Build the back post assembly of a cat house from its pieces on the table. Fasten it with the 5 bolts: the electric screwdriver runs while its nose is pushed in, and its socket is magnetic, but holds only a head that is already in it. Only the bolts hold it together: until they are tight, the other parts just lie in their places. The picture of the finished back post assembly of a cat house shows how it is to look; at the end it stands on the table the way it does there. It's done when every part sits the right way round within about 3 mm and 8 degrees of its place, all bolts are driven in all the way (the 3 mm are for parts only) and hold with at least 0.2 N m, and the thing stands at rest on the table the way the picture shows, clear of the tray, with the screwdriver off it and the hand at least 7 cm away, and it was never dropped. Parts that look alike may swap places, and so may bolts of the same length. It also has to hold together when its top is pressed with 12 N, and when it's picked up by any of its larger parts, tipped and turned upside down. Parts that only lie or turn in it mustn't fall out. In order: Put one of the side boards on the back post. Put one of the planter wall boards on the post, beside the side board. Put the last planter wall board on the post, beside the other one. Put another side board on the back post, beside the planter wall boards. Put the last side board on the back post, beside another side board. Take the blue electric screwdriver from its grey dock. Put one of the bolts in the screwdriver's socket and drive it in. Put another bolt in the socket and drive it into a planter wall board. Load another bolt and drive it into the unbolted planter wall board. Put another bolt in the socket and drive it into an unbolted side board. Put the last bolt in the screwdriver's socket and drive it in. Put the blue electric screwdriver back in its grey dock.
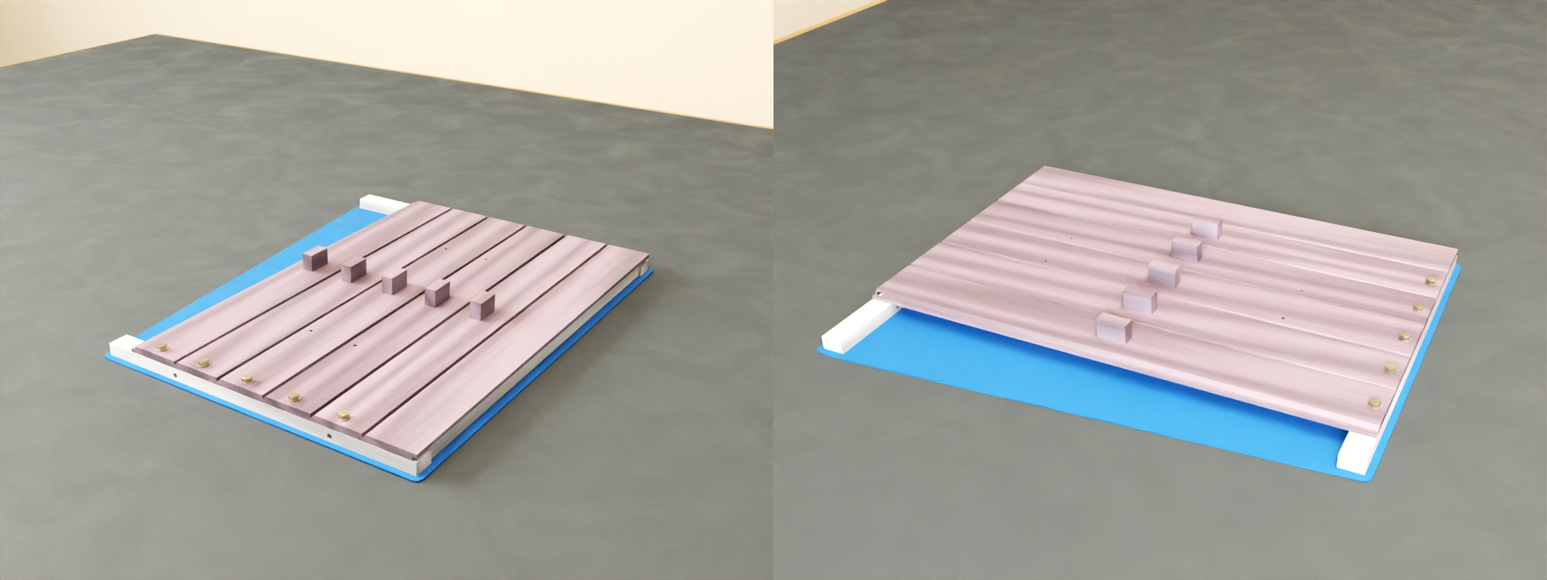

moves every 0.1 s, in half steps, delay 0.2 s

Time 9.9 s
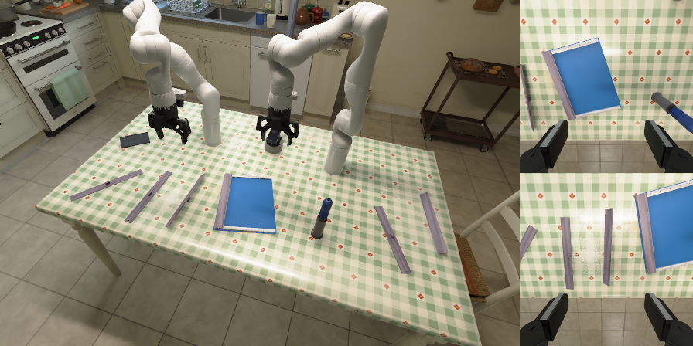C545 R430655444500600500596500471085e400575516 L521654442501600499596499472085e587563484

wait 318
R500506498500500500497 L506502499500496500500
R499516496 L515506494500488500500
R498534490500500500488 L532514488500474500495
R497556480 L553524481500458500500
R495578472500502500489 L572532476500444500490
R497594470 L585534471500432500500
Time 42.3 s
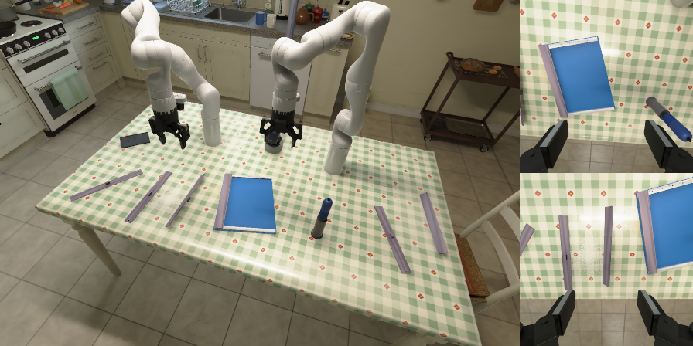C545 R429662441499600500596500471073e398577513 L527657440501600500599499489079e590563485

R494600467500502500490 L591534469500426500495
R495602464498502500500 L595538468500426500500
R495602464498502500490 L594540471498426500496
R495604464498502500500 L592540471498426500500
R494602468498502500496 L591540469500426500495
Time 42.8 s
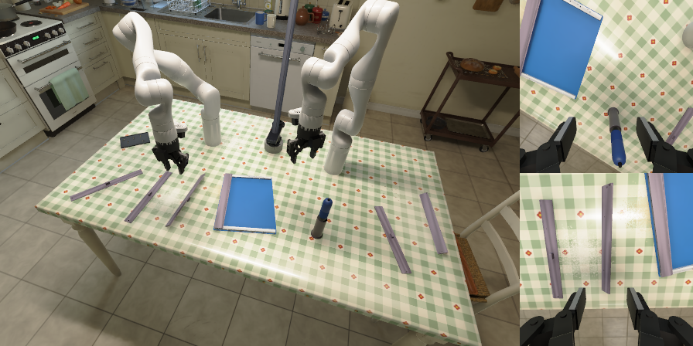C545 R428688433500600500595501469037e393587499 L551667432501600500585499552066e597562490

R496592476 L596544470500426500500
R496578484 L598544470500426500495
R496564493 L596542470498426500500
R499548496 L593540469500424498496
R502530500 L591542469500426498500
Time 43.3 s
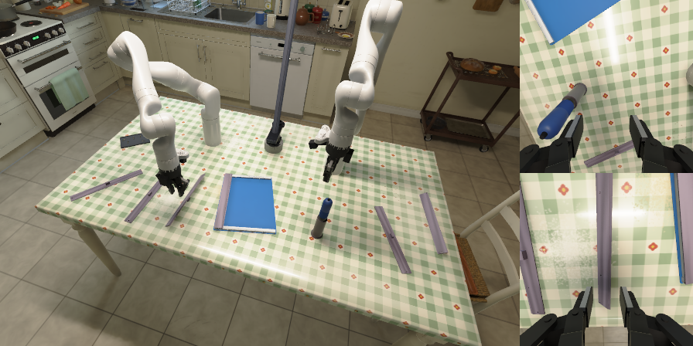C545 R427711427499600500595501468033e390598487 L575678423500600501533499594055e599562489

R500516498 L591542467500426498495
Re493508498 L591542469498426500500
L593540469498426500495
L596542470500426500500
L595542468500426498495e485516432
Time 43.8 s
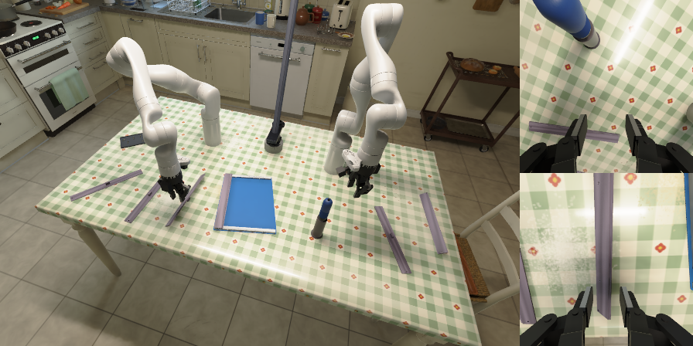C545 R427715427499600500595501469033e389600485 L600689415500600501466499594041e596563479

L595542466500426498500
L593540467498426499495
L593540467498424499500
L591540467498424500495
L591542469500426500500
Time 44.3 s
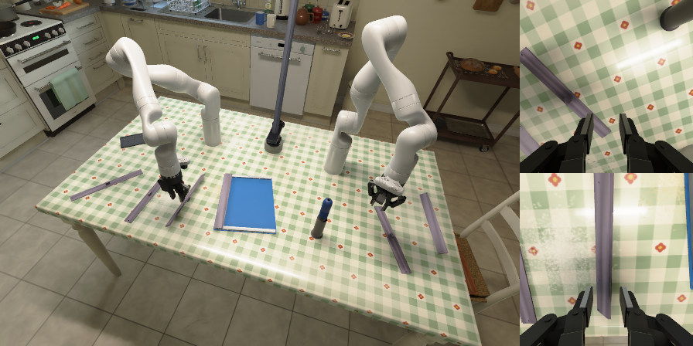C545 R427715427499600500595501469033e388600485 L625700406500600501414500550031e595569459

L585546471500434500500e516544414
L568554477500446500500
L546558485498464499500
L521558493498482499500
L503548497498496499503
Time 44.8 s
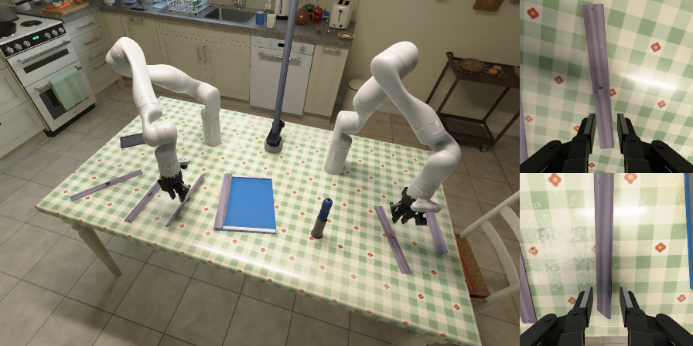C545 R427715427499600500595501469033e389600485 L645713400499600501400499498026e600580437

L500532500500500500503
L498516499500500500503
L500508500500500500503
L498502500498502500503
L500498500498502500503
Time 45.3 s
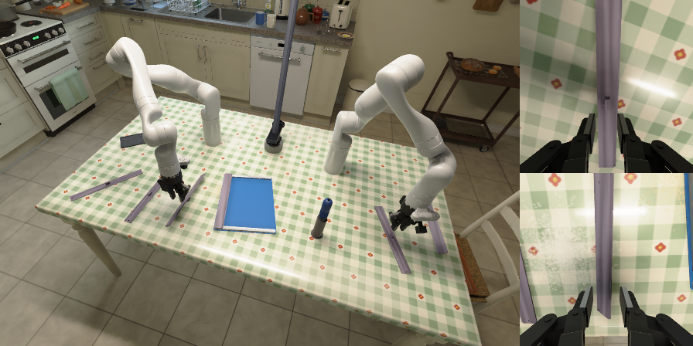C545 R427715427499600500595501469033e389600485 L645721399499600501400499496026e602584432

L500498498500500500503
L500500500500500500495
hold
hold
hold
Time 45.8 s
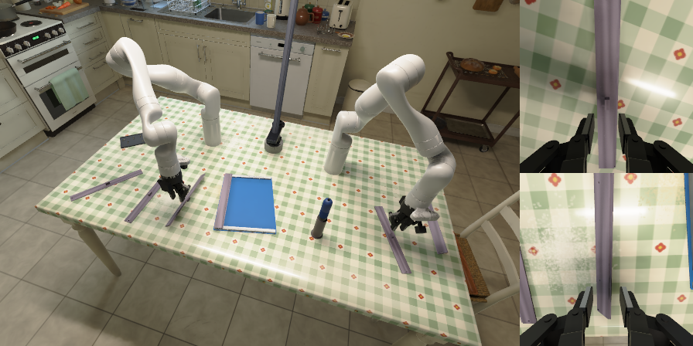C545 R427715427499600500595501469033e388600485 L645721400499600500400499496024e602583433

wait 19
L500502500
L498510499
L498522499
L498534500
L500538502
L500538502
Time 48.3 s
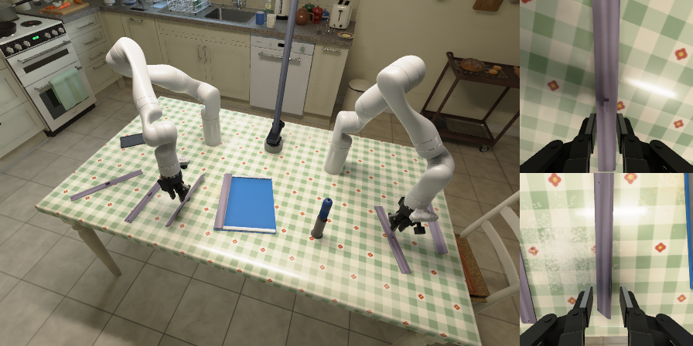C545 R427715427499600500595501469033e388600485 L645724399499600500400499496024e603585430

L500532500
L500526500
L499518502
hold
hold
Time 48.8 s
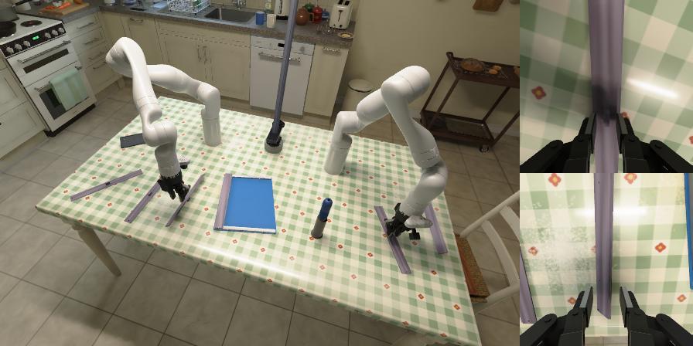C545 R427715427499600500595501469033e388600485 L645733399499600500400499496024e606589426

hold
L500500500500500500476
hold
hold
hold
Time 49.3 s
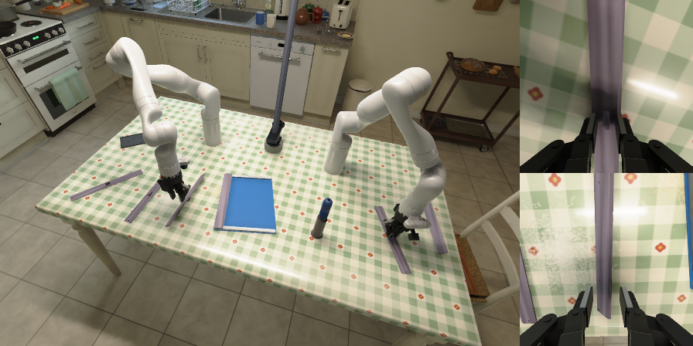C545 R427715427499600500595501469033e388600485 L645733400499600500400499496007e606589426

hold
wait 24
L500498500
L500486498
L500470498e480488511
L499444496
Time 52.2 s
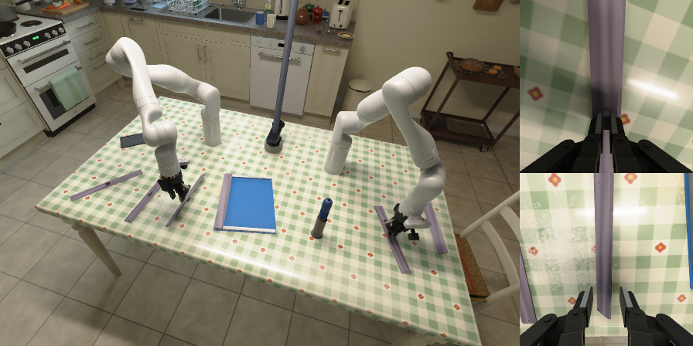C545 R427715427499600500595501469033e388600485 L645733400499600500400499496007e606589427

L495426495500502500500
L480412486500510500500
L459412477502518500500
L436426465502530500500
L420444458502536500500
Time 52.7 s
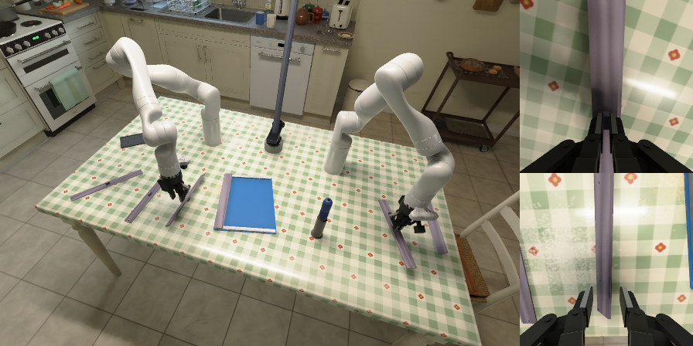C545 R427715427499600500595501469033e388600485 L642716398499600499400499501007e598580438

L411456456502540500500
L408456453500542500500
L408460455500542500500
L408460455500542500500
L409462457500542500500e468504504
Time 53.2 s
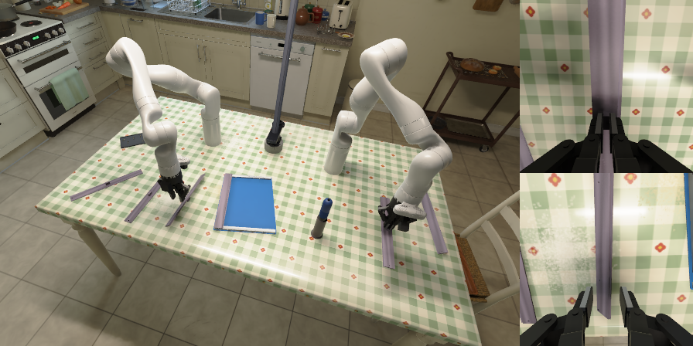C545 R427715427499600500595501469033e389600485 L621701387500600500406500534007e589576445

L409462457500542502500
L411464456500542500500
L411466456500542500500
L404472464502546500500
L401476473500550500500
